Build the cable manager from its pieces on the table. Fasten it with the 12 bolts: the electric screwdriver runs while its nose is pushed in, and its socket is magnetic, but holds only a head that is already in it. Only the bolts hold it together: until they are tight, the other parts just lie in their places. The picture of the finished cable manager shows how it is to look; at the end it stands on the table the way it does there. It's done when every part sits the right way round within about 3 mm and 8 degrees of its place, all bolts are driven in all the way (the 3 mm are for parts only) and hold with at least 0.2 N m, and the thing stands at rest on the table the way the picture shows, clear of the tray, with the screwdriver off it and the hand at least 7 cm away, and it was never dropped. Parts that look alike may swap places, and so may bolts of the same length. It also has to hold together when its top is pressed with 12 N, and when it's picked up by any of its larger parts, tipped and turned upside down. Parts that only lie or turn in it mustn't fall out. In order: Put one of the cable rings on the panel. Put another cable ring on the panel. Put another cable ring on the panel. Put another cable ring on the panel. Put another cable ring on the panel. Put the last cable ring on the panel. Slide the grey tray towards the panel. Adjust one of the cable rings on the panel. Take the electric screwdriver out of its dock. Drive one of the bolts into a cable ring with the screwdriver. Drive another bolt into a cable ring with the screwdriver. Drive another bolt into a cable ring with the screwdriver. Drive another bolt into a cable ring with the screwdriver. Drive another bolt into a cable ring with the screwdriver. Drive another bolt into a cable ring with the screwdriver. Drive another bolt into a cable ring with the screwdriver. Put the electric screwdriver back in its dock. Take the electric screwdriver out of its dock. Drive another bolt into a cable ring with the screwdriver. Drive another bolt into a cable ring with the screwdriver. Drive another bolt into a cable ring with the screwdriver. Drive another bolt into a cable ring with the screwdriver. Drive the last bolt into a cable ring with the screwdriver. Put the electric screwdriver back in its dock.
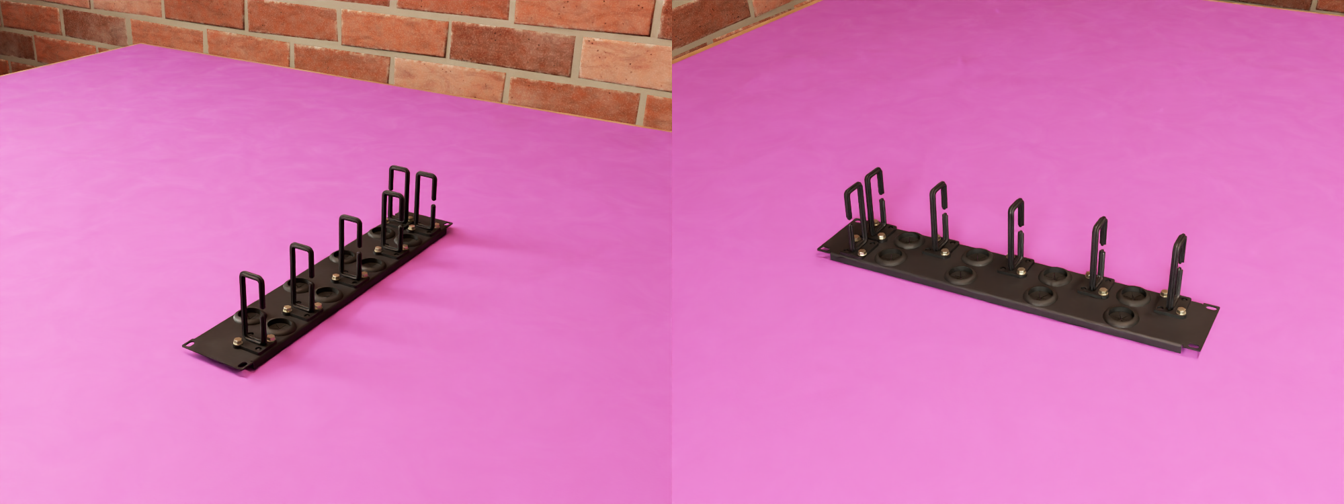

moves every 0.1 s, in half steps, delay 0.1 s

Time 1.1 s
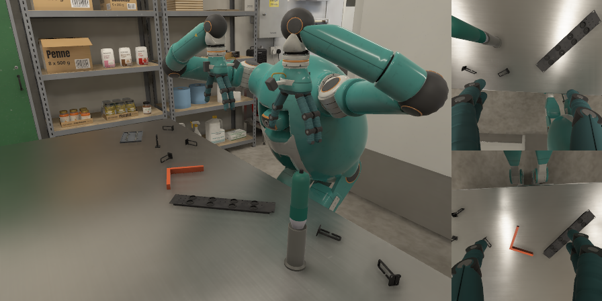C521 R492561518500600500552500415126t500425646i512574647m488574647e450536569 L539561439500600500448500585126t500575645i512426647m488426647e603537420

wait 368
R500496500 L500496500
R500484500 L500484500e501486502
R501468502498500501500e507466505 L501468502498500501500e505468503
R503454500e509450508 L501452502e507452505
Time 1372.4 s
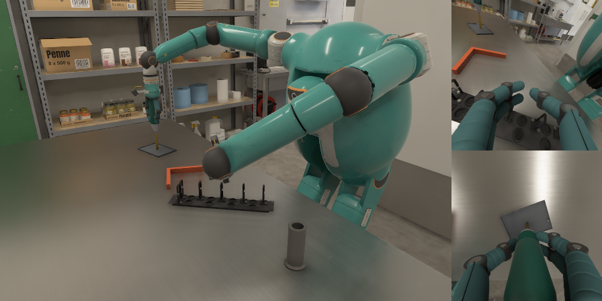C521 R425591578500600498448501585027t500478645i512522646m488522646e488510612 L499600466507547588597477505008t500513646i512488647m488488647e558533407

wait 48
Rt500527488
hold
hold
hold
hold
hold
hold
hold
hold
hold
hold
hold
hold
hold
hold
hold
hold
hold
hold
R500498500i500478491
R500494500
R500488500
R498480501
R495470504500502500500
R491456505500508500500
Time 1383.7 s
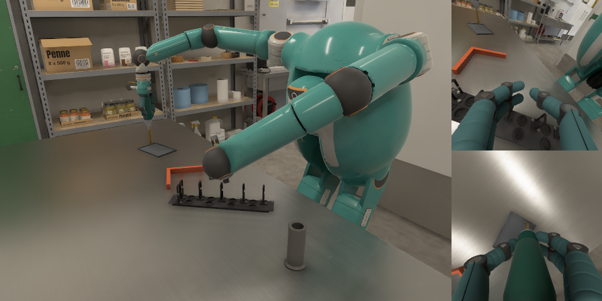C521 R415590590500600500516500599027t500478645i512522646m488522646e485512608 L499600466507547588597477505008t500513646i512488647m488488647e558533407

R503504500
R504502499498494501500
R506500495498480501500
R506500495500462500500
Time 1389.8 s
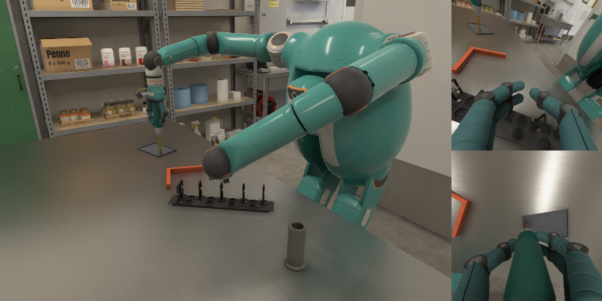C521 R432590562499600499437500577026t500478645i512522646m488522646e487519612 L499600466507547588597477505008t500513646i512488647m488488647e558533408

R508502494500518500500
R508502494500500500500
R506502495500488500500t500527488
R503500497500480500500
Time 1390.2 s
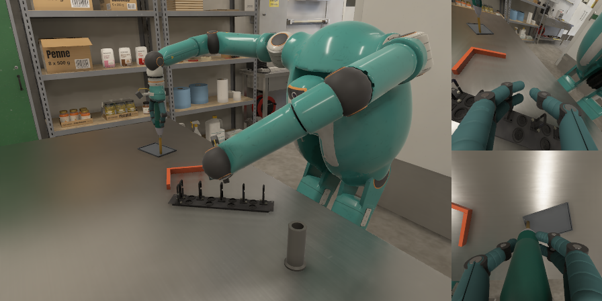C521 R433590561499600500444500583026t500478645i512521646m488521646e487519613 L499600466507547588597477504008t500513646i512488647m488488647e558533408

R502498499500476500500
R500492500500478497500
R501484504499486498500
R499472508498500501500
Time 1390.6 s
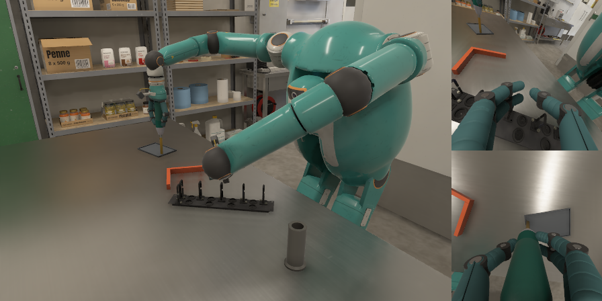C521 R434589561500600500432500574027t500478645i512521646m488521646e487519613 L499600466507547588597477504008t500513646i512488647m488488647e558533408

R499466511497514500500
R497468513494530499500i500479492
R494474515494546499500
R493482516494558499500
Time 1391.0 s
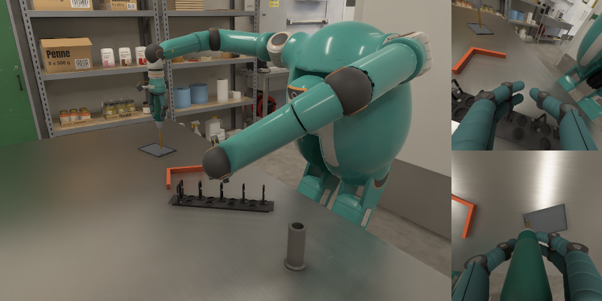C521 R433583564499600497448502586027t500478645i512521646m488521646e489515615 L499600466507547588597477505008t500513646i512488647m488488647e558533408

R490486516493566501500
R489490515492568499500
R490492513490568498500
R491492515490566498500
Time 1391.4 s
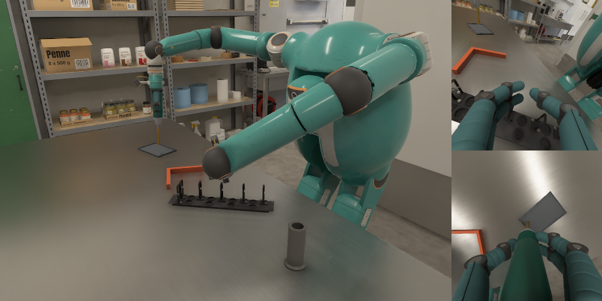C521 R431581567497600492496508600027t500478645i512521646m488521646e491514617 L499600466507547588597477505008t500513646i512488647m488488647e558533408

R493490516489566496500
R494490515489568496500
R494490515488568495500
R495492512486566493500
